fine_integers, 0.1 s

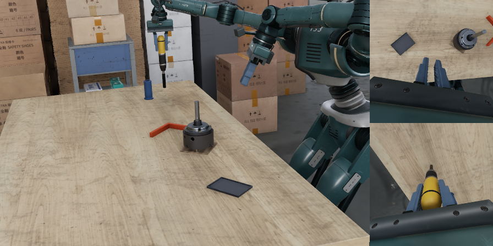R 544 -515 297, 0 1 -100, 99 -17 0, 31. L 421 170 292, 42 -12 -90, -26 -96 0, 14. Base. Camera 933 1532 660, -21 -92 -32, -97 24 -6
54425,-51520,29655,-23980,-20162,-80,3101,42054,16970,29245,29786,-4014,6811,1384,0,0,0

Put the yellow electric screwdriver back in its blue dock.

54420,-51545,29734,-23977,-20158,-90,1526,42055,16943,29248,29794,-4016,6809,1384,351,-2398,0
